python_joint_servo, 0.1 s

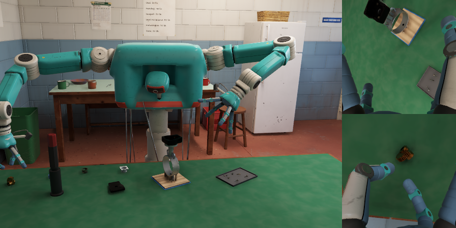R joints 40 84 -64 78 95 -63 32, 399 -597 80, 0 0 -100, 87 -50 0, 21, tips 0 -17 123, 96 0 108, 0 18 123, -97 0 108. L joints 77 89 -92 130 -62 28 -138, 367 207 243, 16 -68 -71, -99 -16 -6, 126, tips 0 73 123, 96 0 108, 0 -73 123, -94 0 110. Torso joints 481. Base. Camera 1522 -62 587, -96 8 -27, 8 100 1
right.servo_j([0.690, 1.466, -1.115, 1.361, 1.656, -1.096, 0.550])
right.gripper.move(0.021)
right.move_thumb(0.000, -0.017, 0.123)
right.move_index(0.096, 0.000, 0.108)
right.move_middle(0.000, 0.018, 0.123)
right.move_ring(-0.097, 0.000, 0.108)
left.servo_j([1.349, 1.551, -1.597, 2.273, -1.088, 0.484, -2.400])
left.gripper.move(0.126)
left.move_thumb(0.000, 0.073, 0.123)
left.move_index(0.096, 0.000, 0.108)
left.move_middle(0.000, -0.073, 0.123)
left.move_ring(-0.094, 0.000, 0.110)
torso.move(0.481)
base.move(0.000, 0.000, 0.000)

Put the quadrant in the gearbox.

right.servo_j([0.677, 1.424, -1.121, 1.311, 1.648, -1.085, 0.514])
right.gripper.move(0.022)
right.move_index(0.097, 0.000, 0.108)
right.move_ring(-0.096, 0.000, 0.108)
left.move_index(0.096, 0.000, 0.109)
left.move_ring(-0.097, 0.000, 0.108)
